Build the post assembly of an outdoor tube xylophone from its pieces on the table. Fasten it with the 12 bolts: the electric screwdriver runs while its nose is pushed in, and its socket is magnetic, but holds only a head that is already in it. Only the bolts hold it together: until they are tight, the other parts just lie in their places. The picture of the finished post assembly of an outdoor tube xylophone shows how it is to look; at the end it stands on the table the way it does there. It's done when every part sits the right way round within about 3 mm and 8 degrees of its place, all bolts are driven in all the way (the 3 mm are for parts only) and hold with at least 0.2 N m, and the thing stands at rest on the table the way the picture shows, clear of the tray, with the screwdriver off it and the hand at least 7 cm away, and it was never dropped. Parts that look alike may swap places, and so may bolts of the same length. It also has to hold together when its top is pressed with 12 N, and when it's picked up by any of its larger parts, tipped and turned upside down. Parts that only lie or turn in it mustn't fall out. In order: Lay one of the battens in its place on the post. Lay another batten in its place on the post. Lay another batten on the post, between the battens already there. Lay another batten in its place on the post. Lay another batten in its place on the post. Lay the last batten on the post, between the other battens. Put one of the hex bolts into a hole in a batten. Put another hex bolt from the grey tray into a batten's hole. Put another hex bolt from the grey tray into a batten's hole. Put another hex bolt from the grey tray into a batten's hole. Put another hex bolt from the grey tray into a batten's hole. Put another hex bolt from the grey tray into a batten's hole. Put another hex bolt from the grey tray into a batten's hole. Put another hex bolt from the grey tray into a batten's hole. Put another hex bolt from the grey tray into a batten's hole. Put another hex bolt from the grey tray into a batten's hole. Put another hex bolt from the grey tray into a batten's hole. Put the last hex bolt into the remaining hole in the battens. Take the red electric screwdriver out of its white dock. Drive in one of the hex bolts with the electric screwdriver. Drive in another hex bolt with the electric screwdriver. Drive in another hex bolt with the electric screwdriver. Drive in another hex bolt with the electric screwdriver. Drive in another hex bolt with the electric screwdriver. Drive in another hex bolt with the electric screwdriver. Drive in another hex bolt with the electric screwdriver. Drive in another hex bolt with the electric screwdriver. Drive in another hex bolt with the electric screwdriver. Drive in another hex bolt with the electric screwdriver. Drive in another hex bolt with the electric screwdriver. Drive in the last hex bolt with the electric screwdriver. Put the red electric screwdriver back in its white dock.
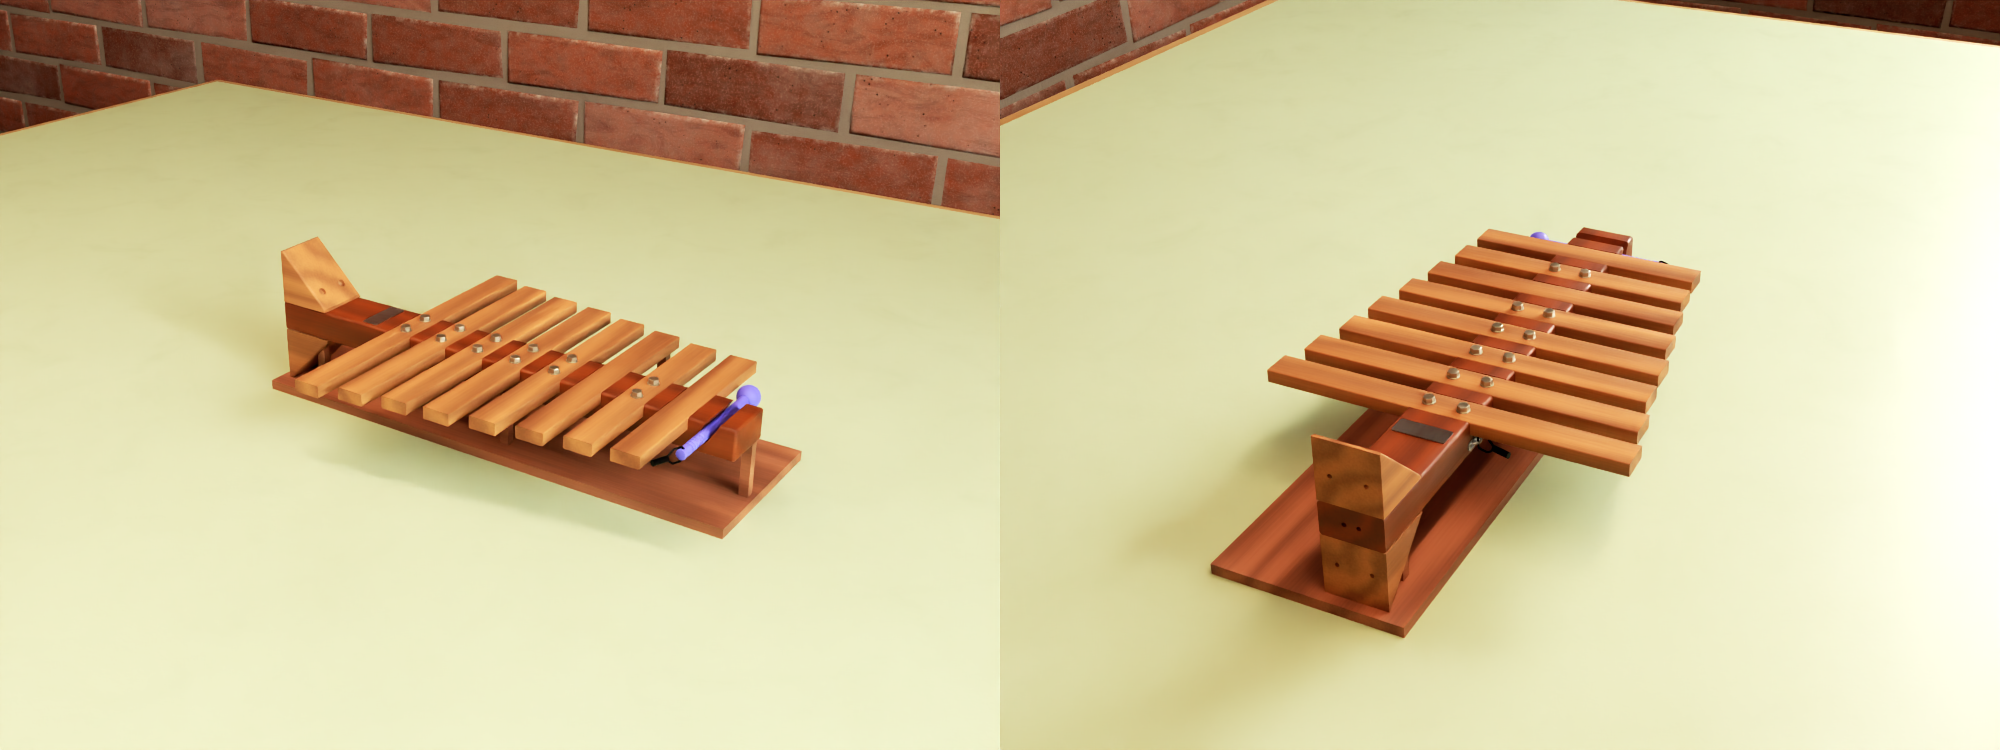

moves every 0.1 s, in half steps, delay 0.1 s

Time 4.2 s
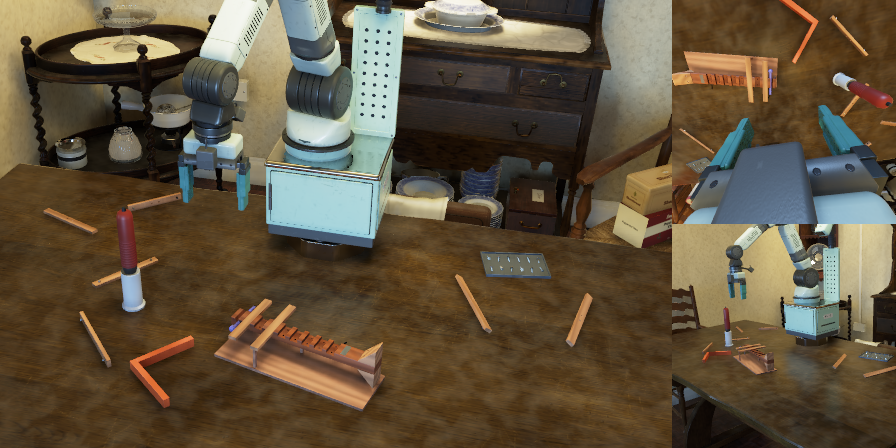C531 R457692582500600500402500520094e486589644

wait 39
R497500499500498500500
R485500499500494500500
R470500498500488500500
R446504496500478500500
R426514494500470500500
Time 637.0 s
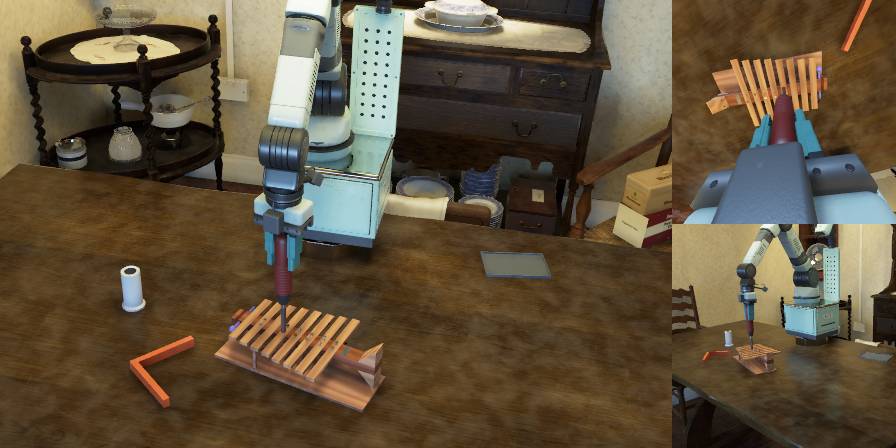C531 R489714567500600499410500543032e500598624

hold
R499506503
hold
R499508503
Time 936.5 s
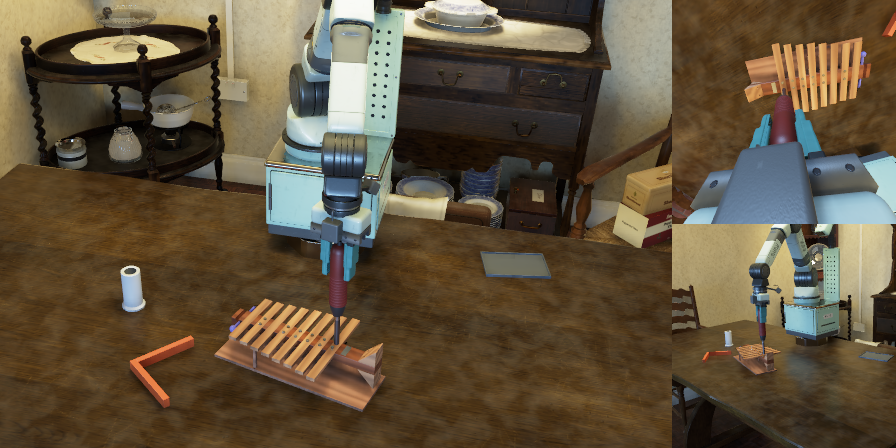C531 R514713560500600497410501544032e515601623

hold
hold
R501508502
hold
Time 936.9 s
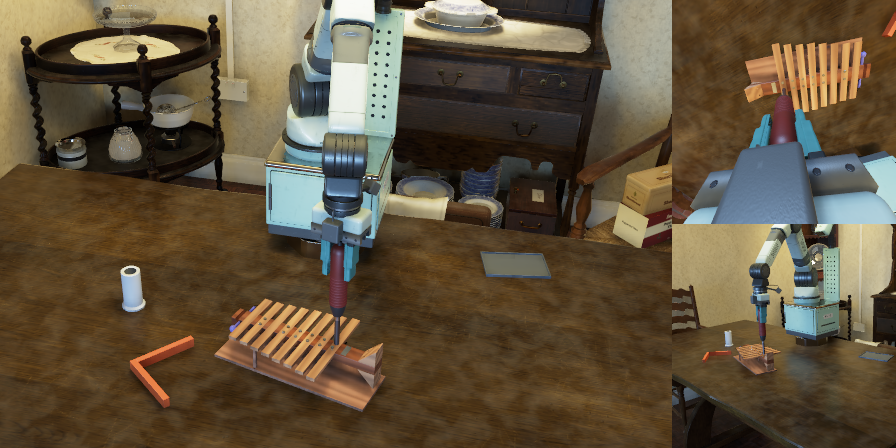C531 R514714560500600497410501544032e515601623

hold
R499506503
hold
hold
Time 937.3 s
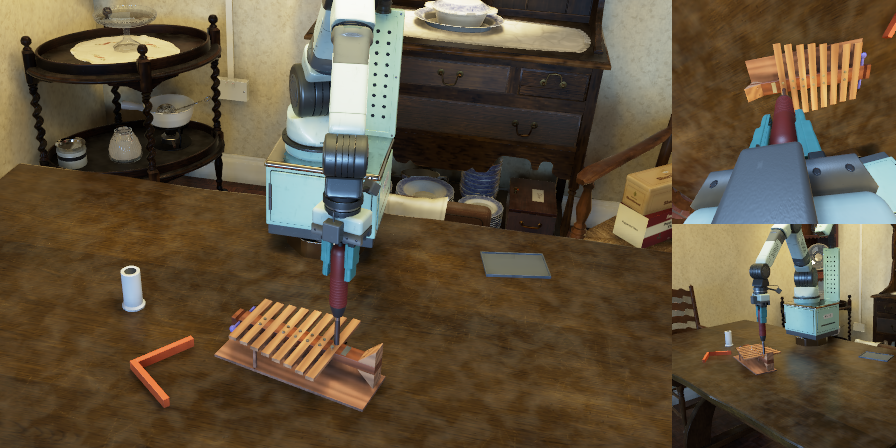C531 R515714560499600497410501543032e516601623

R501508502
hold
hold
R499506503
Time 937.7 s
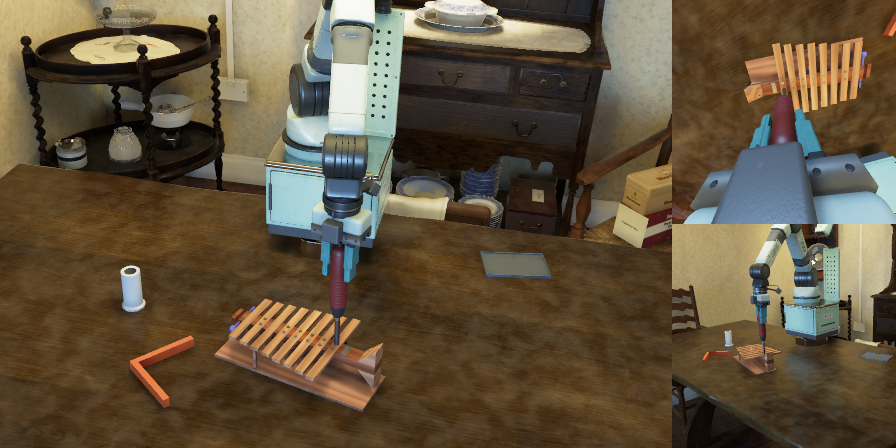C531 R515714560499600497410501544032e516601622

hold
hold
hold
hold
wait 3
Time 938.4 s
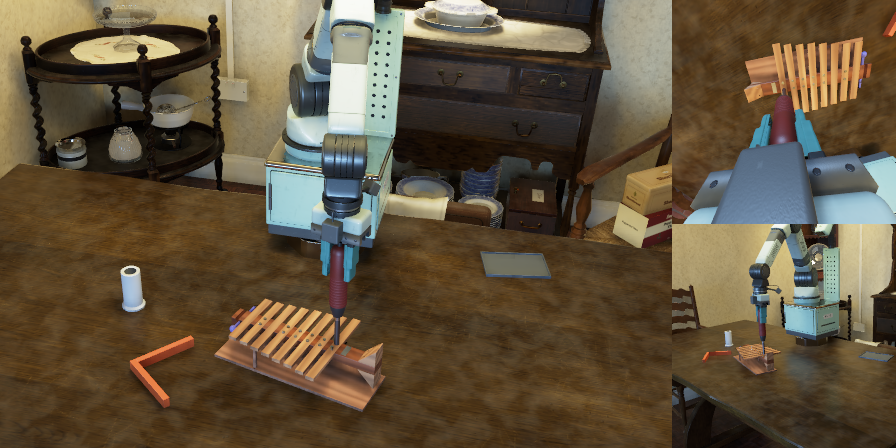C531 R514714560500600497410501544032e515601623

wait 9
R497504503
R490504508498500494500
R481504511496500489500
R468504517492500482500
R459508523489500474500
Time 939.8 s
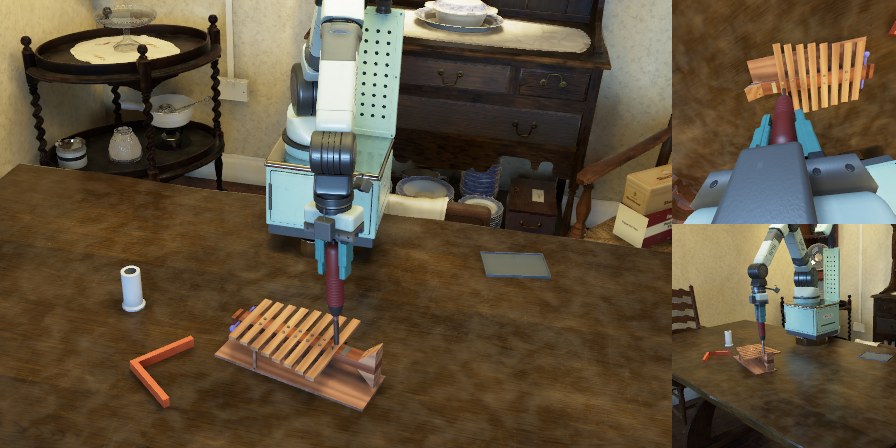C531 R512714561506600494410509543032e512599624

R454512526488500470500
R453514525488500472500
R455516524489500474500
R462516519490500478500
